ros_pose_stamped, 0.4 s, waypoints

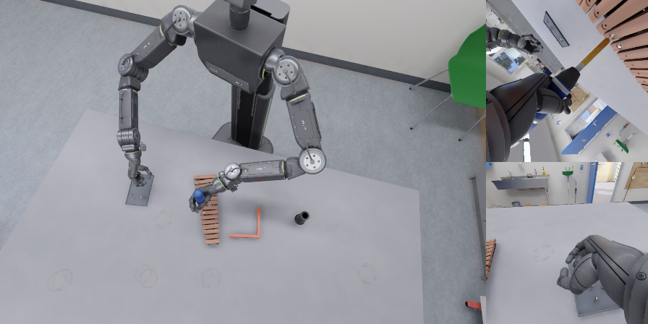R 583 -104 96, -5 66 -75, 100 0 -6, 4, tips 15 27 90, 15 51 91, 5 36 62, -8 34 55, -18 33 50. L 580 160 161, 96 23 -16, -20 95 23, 0, tips 14 -47 101, 18 -59 103, 4 -34 103, -10 -49 102, -23 -48 91. Base. Camera 698 381 1137, -36 -17 -92, -53 85 5
right_pose: {position: {x: 0.5827, y: -0.1039, z: 0.0958}, orientation: {x: -0.669, y: -0.652, z: -0.231, w: 0.271}}
right_gripper: {position: 0.0039}
right_thumb: {thumb_x: 0.0149, thumb_y: 0.0273, thumb_z: 0.0904}
right_index: {index_x: 0.0149, index_y: 0.0512, index_z: 0.0915}
right_middle: {middle_x: 0.0052, middle_y: 0.0365, middle_z: 0.0621}
right_ring: {ring_x: -0.0079, ring_y: 0.0337, ring_z: 0.0552}
right_little: {little_x: -0.0180, little_y: 0.0329, little_z: 0.0498}
left_pose: {position: {x: 0.5799, y: 0.1600, z: 0.1609}, orientation: {x: -0.003, y: 0.761, z: 0.151, w: 0.631}}
left_gripper: {position: 0.0000}
left_thumb: {thumb_x: 0.0142, thumb_y: -0.0475, thumb_z: 0.1006}
left_index: {index_x: 0.0184, index_y: -0.0590, index_z: 0.1035}
left_middle: {middle_x: 0.0039, middle_y: -0.0342, middle_z: 0.1027}
left_ring: {ring_x: -0.0103, ring_y: -0.0490, ring_z: 0.1024}
left_little: {little_x: -0.0228, little_y: -0.0477, little_z: 0.0908}
base: {forward: 0.0000, left: 0.0000, turn_left: 0.000}

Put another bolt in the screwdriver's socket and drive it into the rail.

right_pose: {position: {x: 0.5826, y: -0.1040, z: 0.0959}, orientation: {x: -0.669, y: -0.652, z: -0.231, w: 0.272}}
right_gripper: {position: 0.0041}
right_thumb: {thumb_x: 0.0150, thumb_y: 0.0271, thumb_z: 0.0904}
right_index: {index_x: 0.0145, index_y: 0.0511, index_z: 0.0914}
right_middle: {middle_x: 0.0049, middle_y: 0.0366, middle_z: 0.0620}
right_ring: {ring_x: -0.0079, ring_y: 0.0334, ring_z: 0.0549}
right_little: {little_x: -0.0179, little_y: 0.0330, little_z: 0.0498}
left_pose: {position: {x: 0.5811, y: 0.1601, z: 0.1587}, orientation: {x: -0.003, y: 0.763, z: 0.151, w: 0.629}}
left_thumb: {thumb_x: 0.0137, thumb_y: -0.0598, thumb_z: 0.0940}
left_index: {index_x: 0.0184, index_y: -0.0567, index_z: 0.1033}
left_middle: {middle_x: 0.0048, middle_y: -0.0283, middle_z: 0.0993}
left_little: {little_x: -0.0226, little_y: -0.0474, little_z: 0.0907}
base: {forward: -0.0001, left: 0.0001, turn_left: 0.000}
